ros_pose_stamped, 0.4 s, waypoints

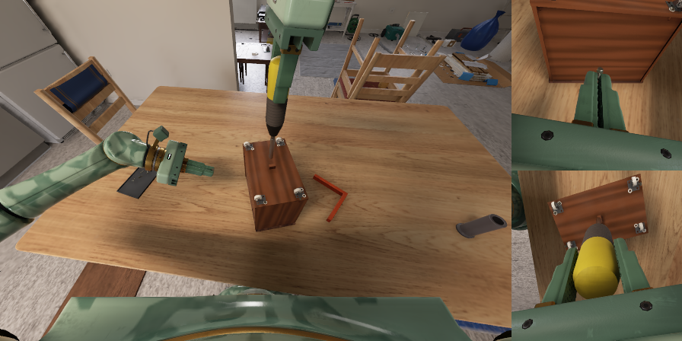R 440 -36 412, -1 9 -100, 99 14 0, 37. L 442 134 167, 3 -89 -45, -100 0 -7, 2. Base. Head 0 54. Camera 156 0 563, 59 0 -81, 0 -100 0
right_pose: {position: {x: 0.4395, y: -0.0362, z: 0.4118}, orientation: {x: -0.657, y: -0.753, z: -0.029, w: 0.035}}
right_gripper: {position: 0.0371}
left_pose: {position: {x: 0.4418, y: 0.1341, z: 0.1666}, orientation: {x: 0.589, y: -0.616, z: 0.391, w: 0.347}}
left_gripper: {position: 0.0020}
base: {forward: 0.0000, left: 0.0000, turn_left: 0.000}
head: {pan: 0.000, tilt: 0.941}

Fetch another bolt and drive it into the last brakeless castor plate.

right_pose: {position: {x: 0.4389, y: -0.0361, z: 0.4137}, orientation: {x: -0.657, y: -0.752, z: -0.033, w: 0.038}}
right_gripper: {position: 0.0000}
left_pose: {position: {x: 0.4366, y: 0.0362, z: 0.2032}, orientation: {x: 0.536, y: -0.519, z: 0.485, w: 0.455}}
left_gripper: {position: 0.0042}
head: {pan: 0.000, tilt: 0.939}
